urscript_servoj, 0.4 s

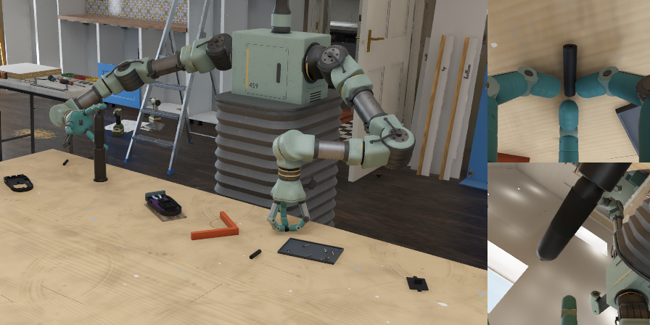R joints 46 69 -83 39 -46 139 -88, 396 -487 167, 26 97 0, -97 26 0, 142, tips 0 -82 146, 71 41 147, -71 41 147. L joints 41 54 -60 119 -156 113 124, 380 275 6, 0 0 -100, -24 97 0, 16, tips 0 15 133, 14 -8 133, -15 -8 133. Torso joints 353. Base. Camera 1780 1125 689, -78 -56 -29, -59 81 3
servoj([0.8109, 1.2090, -1.4551, 0.6792, -0.7957, 2.4177, -1.5325]) # right
rq_move(0) # right
set_thumb([0.000, -0.082, 0.146]) # right
set_index([0.071, 0.041, 0.147]) # right
set_middle([-0.071, 0.041, 0.147]) # right
servoj([0.7119, 0.9379, -1.0522, 2.0828, -2.7296, 1.9698, 2.1709]) # left
rq_move(226) # left
set_thumb([0.000, 0.015, 0.133]) # left
set_index([0.014, -0.008, 0.133]) # left
set_middle([-0.015, -0.008, 0.133]) # left
set_torso([0.353])
set_base([0.000, 0.000, 0.0000])

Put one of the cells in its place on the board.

servoj([0.8110, 1.2086, -1.4550, 0.6784, -0.7967, 2.4187, -1.5344]) # right
set_index([0.071, 0.041, 0.146]) # right
servoj([0.7075, 0.9371, -1.0516, 2.0793, -2.7314, 1.9635, 2.1711]) # left
rq_move(241) # left
set_thumb([0.000, 0.014, 0.132]) # left
set_index([0.011, -0.006, 0.133]) # left
set_middle([-0.008, -0.005, 0.133]) # left
set_base([0.000, 0.000, 0.0002])
